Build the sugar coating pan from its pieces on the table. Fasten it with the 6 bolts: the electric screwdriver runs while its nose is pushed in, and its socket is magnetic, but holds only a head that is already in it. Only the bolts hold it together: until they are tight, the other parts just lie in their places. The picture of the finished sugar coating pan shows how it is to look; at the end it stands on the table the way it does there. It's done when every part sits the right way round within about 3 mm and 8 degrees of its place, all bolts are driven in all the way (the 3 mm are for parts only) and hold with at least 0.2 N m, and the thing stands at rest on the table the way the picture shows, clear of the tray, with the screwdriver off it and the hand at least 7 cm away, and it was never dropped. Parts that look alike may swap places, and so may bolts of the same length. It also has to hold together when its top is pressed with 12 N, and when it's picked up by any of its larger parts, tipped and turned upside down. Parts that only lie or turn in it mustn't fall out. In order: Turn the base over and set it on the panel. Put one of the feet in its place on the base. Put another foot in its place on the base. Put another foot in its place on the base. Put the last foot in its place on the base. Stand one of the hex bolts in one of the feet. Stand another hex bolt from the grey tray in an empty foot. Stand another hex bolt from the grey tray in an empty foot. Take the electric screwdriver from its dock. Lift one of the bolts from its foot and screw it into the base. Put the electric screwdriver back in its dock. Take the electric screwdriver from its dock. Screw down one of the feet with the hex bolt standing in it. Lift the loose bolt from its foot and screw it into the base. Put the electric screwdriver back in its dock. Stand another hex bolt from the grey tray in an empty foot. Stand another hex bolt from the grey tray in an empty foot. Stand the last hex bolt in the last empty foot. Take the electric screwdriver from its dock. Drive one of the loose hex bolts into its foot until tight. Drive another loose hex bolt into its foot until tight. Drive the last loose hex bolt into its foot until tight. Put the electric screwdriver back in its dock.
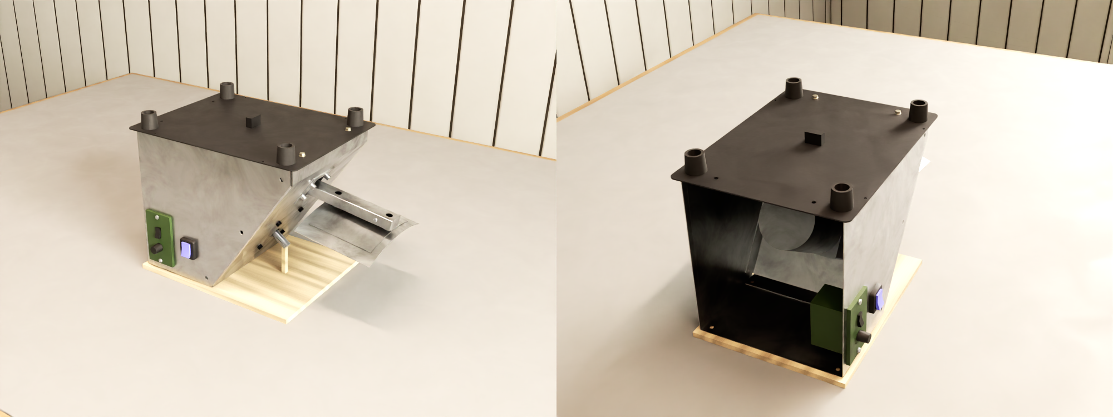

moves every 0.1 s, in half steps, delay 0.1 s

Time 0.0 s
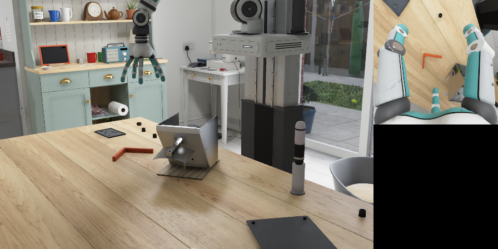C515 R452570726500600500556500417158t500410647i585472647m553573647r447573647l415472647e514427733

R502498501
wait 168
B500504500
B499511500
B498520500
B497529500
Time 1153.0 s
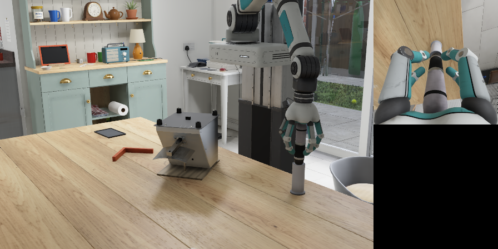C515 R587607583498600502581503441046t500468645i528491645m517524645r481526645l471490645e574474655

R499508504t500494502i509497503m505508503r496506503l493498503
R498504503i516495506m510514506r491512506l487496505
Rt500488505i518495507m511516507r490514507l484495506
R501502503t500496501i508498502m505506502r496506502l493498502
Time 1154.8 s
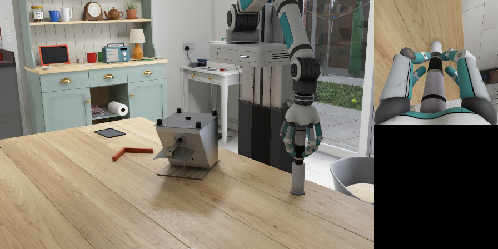C515 R587609583498600502581503441045t500469646i529491647m518525646r482524647l471490647e574475654

Rt500504500i495502500m497496500r503496500l505502500
Rt500504500i495502500m497496500r503496500l505502500
Rt500504500i494501500m497496500r503496500l505502500
Rt500504500i494501500m497496500r503496500l505501500
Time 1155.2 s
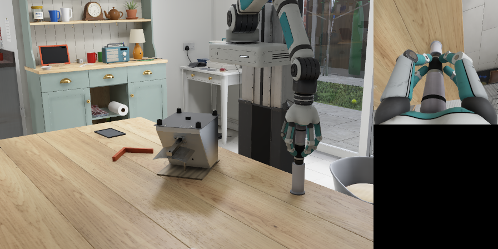C515 R587609583498600502581503441033t500475646i522493647m515520647r486519647l477493647e574475654

Rt500504500i497501499m497496500r503495499l501500499
Rt500499500i499500499m497496500r500499499l500500499
Rt500505498i491503496m496494497r505493496l509503496
Rt500512494i480506489m490486490r511485490l520506490
Rt500520489i472509482m485479483r517477483l529509483
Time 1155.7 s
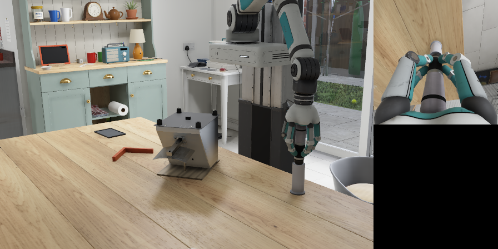C515 R587609583498600502581503441027t500477646i520493647m512517647r487517647l478493647e574475654

Rt500520489i471509481m484478482r517476482l529509481
Rt500519489
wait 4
Rl529508482
hold
hold
hold
R498498503
R499482502l529507482
R500460500
R500428500
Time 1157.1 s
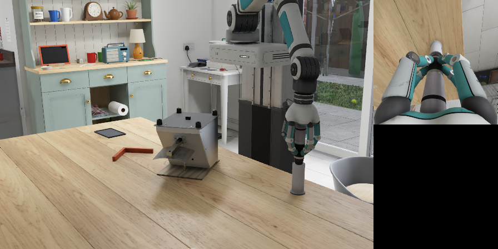C515 R587607583498600502581503441025t500479646i519494647m512516646r488516646l480494647e574474655

R502404501
R503394499
R504400498
R503424499
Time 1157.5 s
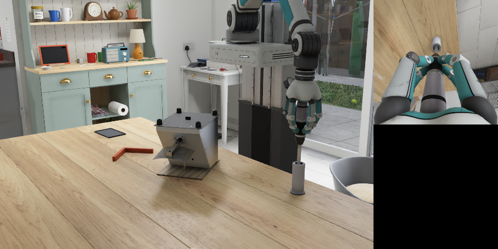C515 R587588582498600502581503441025t500479646i519494647m512516646r488516646l480494647e573463660

R502450501
R501472503
R501484503
R501492503i472508481
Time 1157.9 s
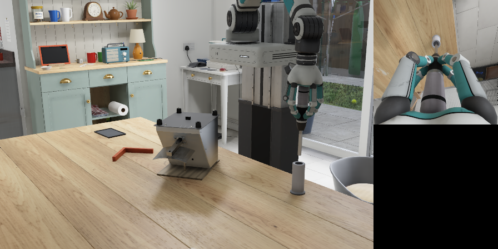C515 R587578582498600502581503441025t500479646i519494647m512516646r488516646l480494647e573458664

hold
hold
Ri472508482
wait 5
Rr516477482
hold
hold
hold
hold
Rl529507482
Ri472507482
hold
Rm484479482
hold
hold
Rl529506482
hold
hold
hold
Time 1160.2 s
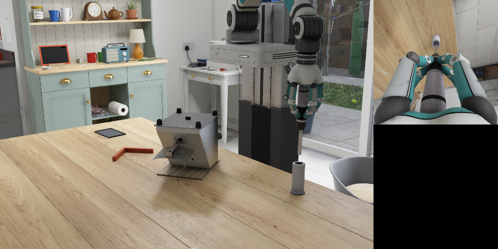C515 R587578582498600502581503441025t500479646i519494647m511516646r488516646l480493647e573457664

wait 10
Rt500519488
hold
hold
hold
Rr515477483
hold
hold
hold
R491484506
R478468511500502500500
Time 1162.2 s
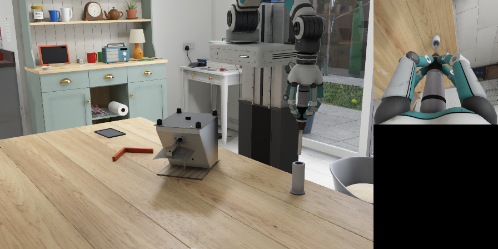C515 R587578582498600502581503441025t500479646i519494647m511516646r488516646l480493647e572457665

R455460523500508500500
R433460531500512500500
R419462534499516502500
R414464534499520502500
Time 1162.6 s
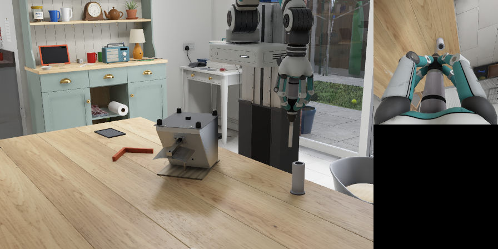C515 R578572586498600502578503437025t500479646i519494647m511516646r488516646l480493647e568451669

R414466534500522500500i472506483
R413464532500524500500
R413464532499524502500
R413464535499526502500
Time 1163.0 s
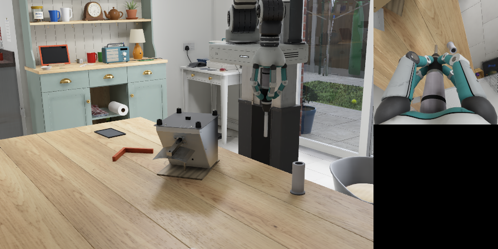C515 R559565593498600502567502425025t500478646i519494647m511516646r488516646l480493647e560443676

R414466538499526502500
R412466537499526502500
R412464537499526502500t499519489
R412462537499524502500t499519489
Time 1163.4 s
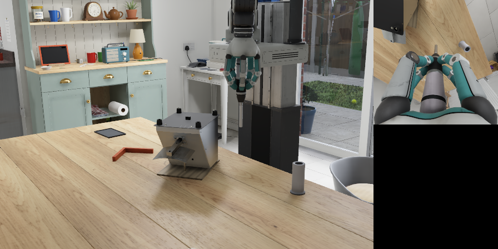C515 R538557601498600501549502413025t500478646i519494647m511516646r488516646l480493647e551436685

R415464536500522500500t499519489
R415466532500522500500t499519489
R414476531499520502500t499519489
R415490532499516502500t499519489
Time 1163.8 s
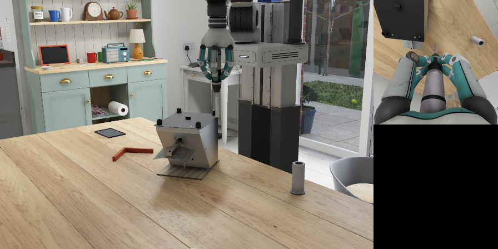C515 R521551607498600500535501406025t500478646i519494647m511516646r488516646l480493647e546434690

R435508528500510500500t499519489
R465524520t499519489
R486524510t499519489
R497512505501500503500t499519489m485479483l529507481
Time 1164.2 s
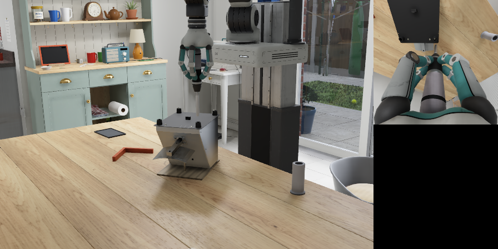C515 R507553612499600500527501404025t500478646i519494647m511516646r488516646l479493647e541434691

R499502504t499519489
R499498504t499519489
Rt499520489
Rt499520489
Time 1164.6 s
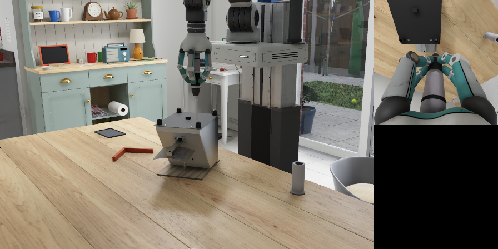C515 R506555612497600501527501404025t500478646i519493647m511516646r488516646l479493647e540435690

Rt499520489
Rt499520488
Rt499520488
Rt499520488
Rt499520488
Rt499520488
Rt499520488
Rt499520488
Rt499520488
Rt499520488
Rt499520488
Rt499520488
Rt499520488
Rt499520488
Rt499520488
Rt499520488
Rt499520488
Rt499520488r516478483
Rt499520488
Rt499520488
Rt499520488m485479483
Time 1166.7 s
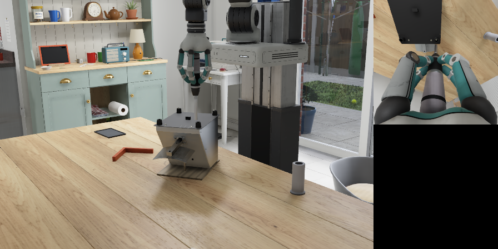C515 R506555612497600501527501404025t500479646i519493647m511516646r488516646l480493647e540435690

Rt499520488
Rt499520488l530506481
Rt499520488
Rt499520488
Rt499520488
Rt499520488
Rt499520488
Rt499520488
Rt499520488i472507482
Rt499520488r515477483
Rt499520488
Rt499520488
Rt499520488
Rt499520488
Rt499520488
Rt499520488
Rt499520488
Rt499520488
Rt499520488
Rt499520488
Rt499520488
Rt499520488
R503496507t499520488
R506500519498500499500t499520488
R509504530t499520488m485480484
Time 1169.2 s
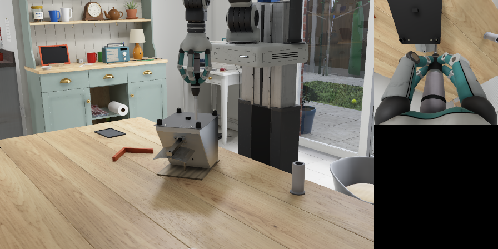C515 R507555613498600501527501404025t500478646i519493647m512515646r488516646l480493647e541434691

R506506526t499520488
R504506515t499520488
R501504506t499520488
R501500503t499520488
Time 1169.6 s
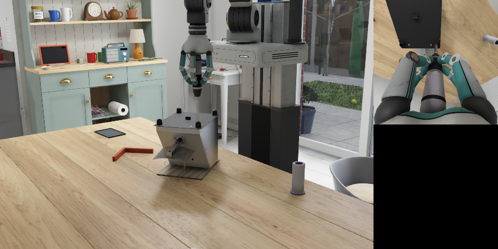C515 R508557617498600500527500404025t500479646i519493647m511516646r488516646l480493647e541433693

Rt499520488
Rt499520488
Rt499520488
Rt499520488
Rt499520488
Rt499520488
Rt499520488m486479484
Rt499520488
R502498504t499520488
Rt499520488
R502498504t499520488
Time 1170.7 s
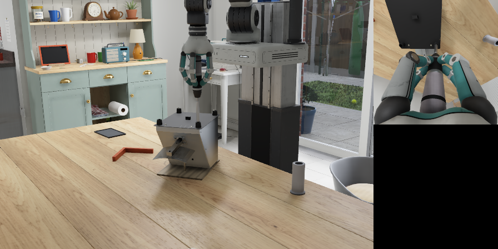C515 R508558617498600500527501404025t500478646i519493647m512515646r488516646l480493647e541434692

R501498503t499520488
R501500503t499520488m486480484
Rt499520488
Rt499520488r515478484
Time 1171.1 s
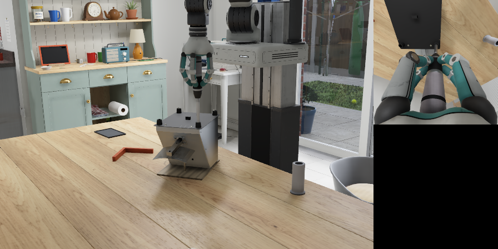C515 R508559617498600500527501404025t500478646i519493647m512515646r488516646l480493647e541434692

Rt499520488
Rt499520488
Rt499520488
Rt499520488
Rt499520488
Rt499520488
Rt499520488
Rt499520488
Rt499520488
Rt498520488
Rt498520488
Rt498520488
R501498503t498520488
Rt498520488
Rt498520488
Rt498520488
Rt498520488
Rt498520488i473506483
Rt498520488
Rt498520488
Rt498520488
Rt498520488
Rt498520488
Rt498520488
Rt498520488
Rt498520488
Rt498520488
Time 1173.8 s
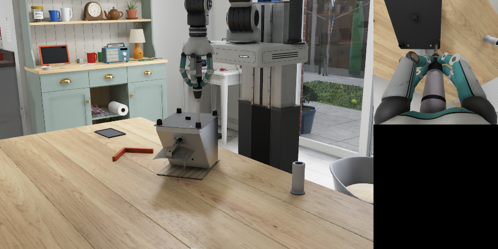C515 R508559617498600500527501404025t500478646i519493647m512515646r488516646l480493647e541434692

Rt498520488
Rt498520488
Rt498520488
Rt498520488
Rt498520488m486481485
Rt498520488
Rt498521488
Rt498521488
Rt498520488
Rt498520488l530506480
Rt498520488
Rt498521488
Rt498521488
Rt498520488
Rt498520488
Rt498520488
Rt498521488i473507483
Rt498521488
Rt498520488
Rt498520488
Rt498520488
Rt498521488
Rt498521488
Rt498520488
Rt498520488
Rt498520488
Rt498521487
Rt498521487i473506483
Rt498520488
Rt498520488
Rt498520488
Rt498520488
Rt498520488
Rt498520488
Rt498520488
Rt498520488
Rt498520488
Rt498520488
Rt498520488
Rt498520488
Rt498520488
Rt498520488
Rt498520488
Rt498520488
Rt498520488
Rt498520488
Rt498520488
Rt498520488
Rt498520488
Rt498520488
Rt498520488
Rt498520488
Rt498520488
Rt498520488
Rt498520488
Rt498520488
Rt498520488
Rt498520488
Rt498520488m487481486
Rt498520488
Rt498520488
Rt498520488
Rt498520488
Rt498520488
Rt498520488
Rt498520488
Rt498520488
Rt498520488
Rt498520488
Rt498520488
Rt498520488
R499496504t498520488
R501498506t498520488
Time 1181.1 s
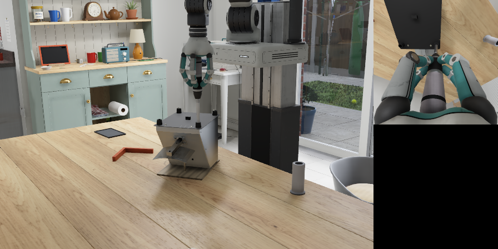C515 R508559617498600500527501404025t500479646i519493647m512516646r488516646l480493647e541434692

R501498506t498520488
R499498504t498520488
R497498505t498520488
R496500502t498520488
